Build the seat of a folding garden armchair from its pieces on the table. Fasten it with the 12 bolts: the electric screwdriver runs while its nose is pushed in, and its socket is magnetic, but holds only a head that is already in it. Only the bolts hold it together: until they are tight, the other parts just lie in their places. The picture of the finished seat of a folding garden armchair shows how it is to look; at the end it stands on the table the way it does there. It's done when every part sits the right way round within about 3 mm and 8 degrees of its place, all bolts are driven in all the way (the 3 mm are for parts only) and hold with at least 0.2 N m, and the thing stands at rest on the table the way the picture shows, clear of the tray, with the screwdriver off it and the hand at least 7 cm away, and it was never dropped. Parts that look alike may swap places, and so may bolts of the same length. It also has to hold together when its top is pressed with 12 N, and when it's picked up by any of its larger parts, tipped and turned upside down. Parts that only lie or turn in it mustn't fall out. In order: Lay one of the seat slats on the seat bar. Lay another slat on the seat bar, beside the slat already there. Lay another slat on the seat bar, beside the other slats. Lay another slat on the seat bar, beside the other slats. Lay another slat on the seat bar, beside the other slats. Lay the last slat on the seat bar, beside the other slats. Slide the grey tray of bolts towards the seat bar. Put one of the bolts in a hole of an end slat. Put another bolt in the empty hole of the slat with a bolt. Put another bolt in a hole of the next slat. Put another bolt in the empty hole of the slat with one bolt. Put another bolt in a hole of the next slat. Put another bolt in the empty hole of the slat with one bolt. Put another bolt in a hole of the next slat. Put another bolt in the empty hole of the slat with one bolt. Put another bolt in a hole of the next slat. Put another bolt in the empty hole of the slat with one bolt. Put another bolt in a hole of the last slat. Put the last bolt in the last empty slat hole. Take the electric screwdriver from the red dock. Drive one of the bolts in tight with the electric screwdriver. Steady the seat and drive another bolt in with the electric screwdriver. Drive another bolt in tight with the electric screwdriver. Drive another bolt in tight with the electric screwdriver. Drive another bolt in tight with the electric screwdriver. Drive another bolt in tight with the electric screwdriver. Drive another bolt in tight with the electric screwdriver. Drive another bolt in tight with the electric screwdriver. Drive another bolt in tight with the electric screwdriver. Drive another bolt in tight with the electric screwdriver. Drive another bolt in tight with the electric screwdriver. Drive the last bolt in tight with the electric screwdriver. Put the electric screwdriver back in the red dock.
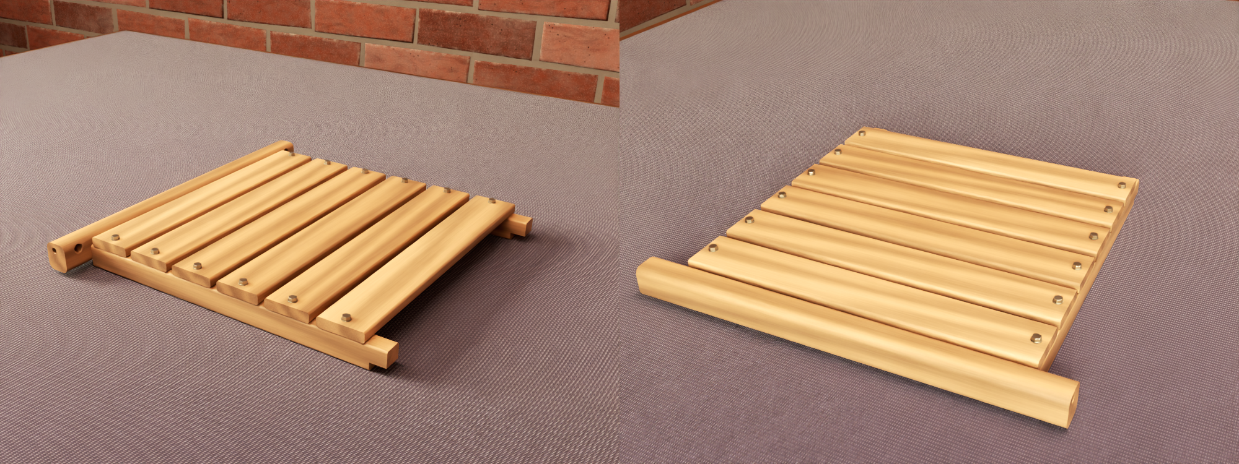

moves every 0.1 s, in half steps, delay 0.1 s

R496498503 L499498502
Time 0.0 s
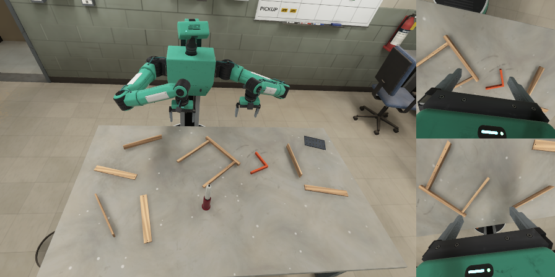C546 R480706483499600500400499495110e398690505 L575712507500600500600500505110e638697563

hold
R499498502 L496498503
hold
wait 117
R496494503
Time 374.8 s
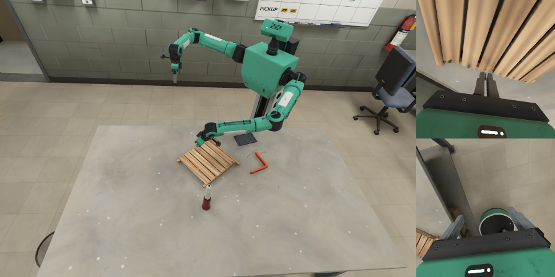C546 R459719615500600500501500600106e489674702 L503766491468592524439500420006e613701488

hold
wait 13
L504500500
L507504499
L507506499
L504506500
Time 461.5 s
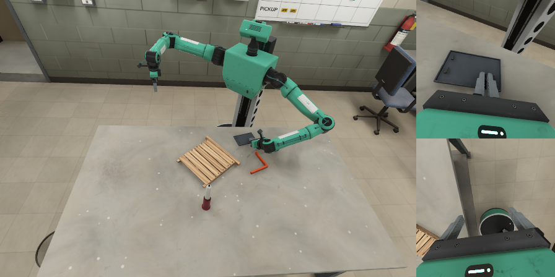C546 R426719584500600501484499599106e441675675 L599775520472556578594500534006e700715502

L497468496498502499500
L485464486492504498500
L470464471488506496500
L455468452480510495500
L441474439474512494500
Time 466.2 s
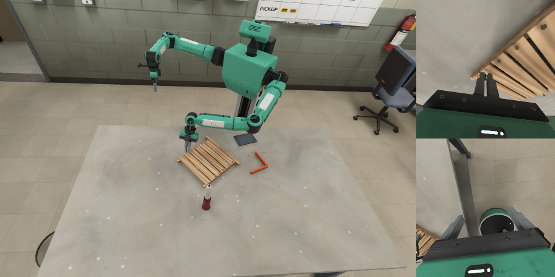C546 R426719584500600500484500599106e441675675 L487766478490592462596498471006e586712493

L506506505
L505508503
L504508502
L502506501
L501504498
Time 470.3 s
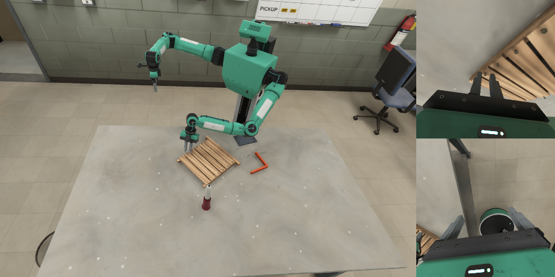C546 R426719584500600500484500599106e441675675 L487769479490592461595498470018e585735503

L503488499
L512480499501496498500
L526476497505492496500
L548476493509484491500
L573478490514478487500
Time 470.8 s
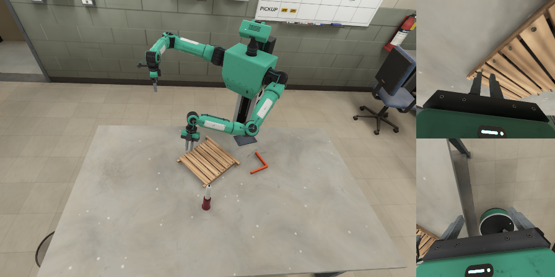C546 R426719584500600500484500599106e441675675 L494764478497594465598495479018e586733502

L593482489518472482500
L608486490522468480482e540490471
L613490490523464480500e553474457
L612488492525464481500e564446441
L610490495528466481500e573430436
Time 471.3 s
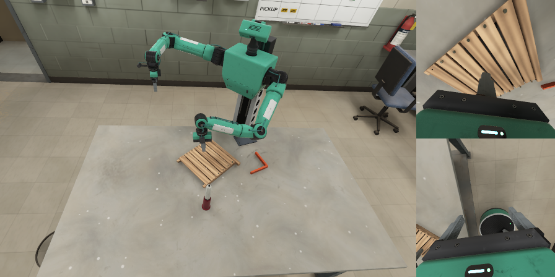C546 R426719584500600501484500599106e441674675 L522761475521597488598480506000e600728492

L609490502530466481500e576434444
L610494513531466484500e578450457
L608496526531468487500e583468468
L608496535533468488500e589472476
L606496538535468489500e594468478
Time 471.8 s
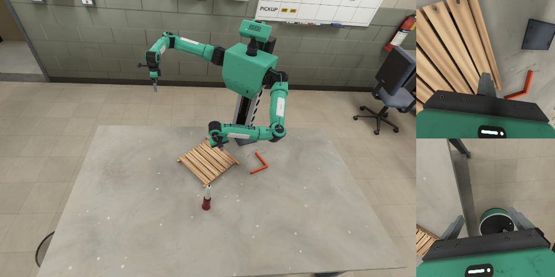C546 R426719584500600500484500599106e441674675 L548760480532593518590464524000e623716481

L605496540536468491500e601462482
L603496541536470496500e606460486
L603496541537470498500e608456494
L603498541537472498500e612472505
L599500548535474502500
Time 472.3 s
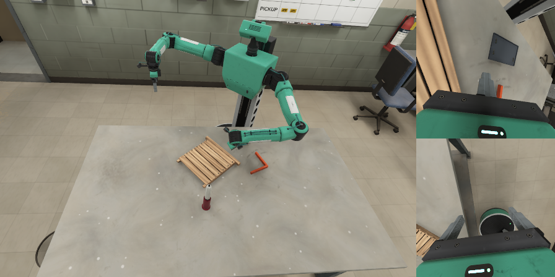C546 R426719584500600500484500599106e441675675 L575759491526580555581451534000e653706478

L593506556532474503500
L587510562531476505500
L581516570531478509500
L576518572529480510500
L576518572529480510500
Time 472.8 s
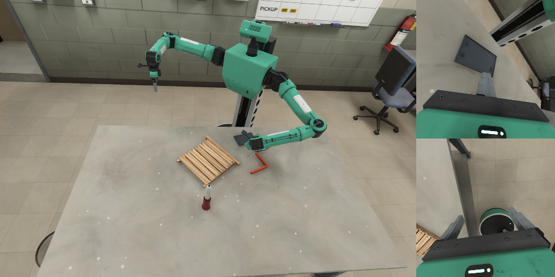C546 R426719584500600500484500599106e441675675 L598763508507562578576446536000e682708488

L569520567526482511500
L557524560521484511500
L540524549513488509500
L523526539508494506500
L510522525
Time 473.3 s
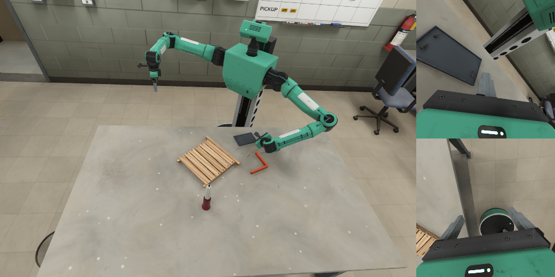C546 R426719584500600501484500599106e441675675 L611769523492548587577447537000e698706498

L502516514502498501500
L499508506
hold
L502500501
hold
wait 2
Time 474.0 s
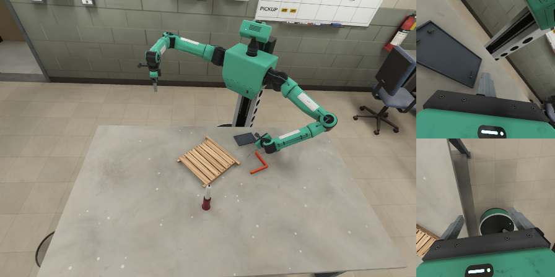C546 R426719584500600501484499599106e441675674 L611772525491548587576447537000e698707498

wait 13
L496500500
L488502496
L483504494
L485508495500502500500
L490510497
L498508499
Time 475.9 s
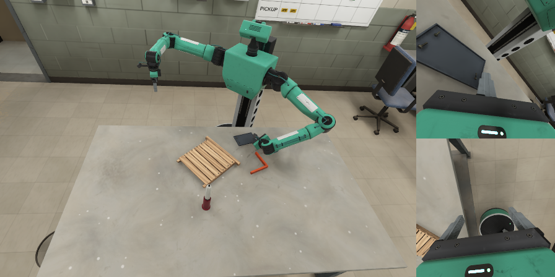C546 R426719584500600501484499599106e441675674 L607773523492547588577447536000e694709496

L500506500
L497504501
L496502500
L496500498
L496498498
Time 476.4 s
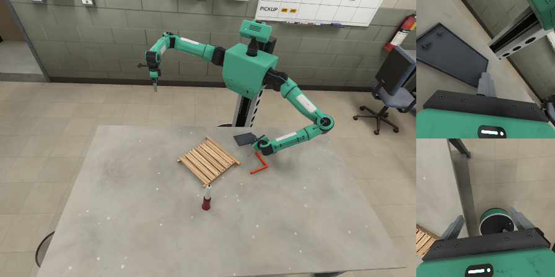C546 R426719584500600501484499599106e441675675 L607775523492547588577447536000e693710496

L496498500
hold
L500498500
hold
L502494501
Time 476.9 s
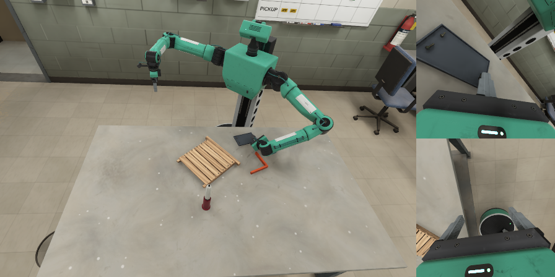C546 R426719584500600501484499599106e441675675 L606775522492548588577447536000e693711495

L504490502498500504500
L504488502495502506500
L502492501489506512500
L500498500485510521500
L498502499483510525514
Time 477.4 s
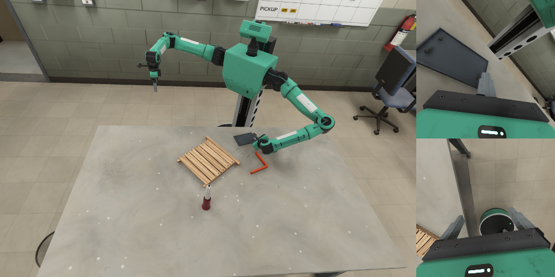C546 R426719584500600501484499599106e441675675 L606773522491552585581455536000e695709497

L498500499484510528511
L496500498487510529500
L497500501490508529500
L497500501492508529500
L497498501494508529500
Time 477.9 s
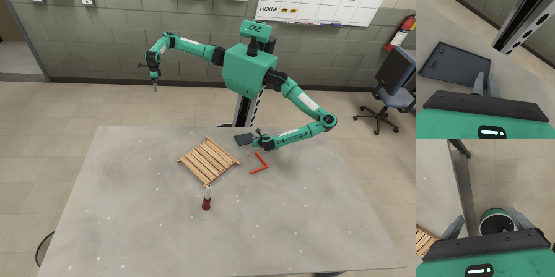C546 R426719584500600501484499599106e441675674 L605773522483559579593482533011e699707499

L497498501498506526500
L497498501501504521500
L500498500501504512500
L500498500500502504500
hold
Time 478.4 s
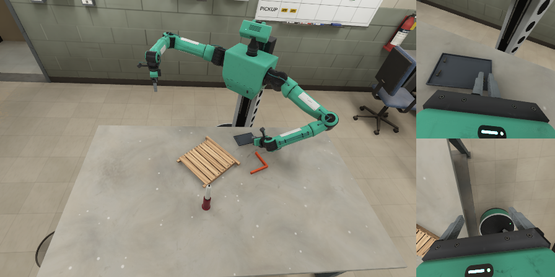C546 R426719584500600501484499599106e441675674 L604773522477556579596500528011e700706500

hold
hold
Le509546522
hold
hold
hold
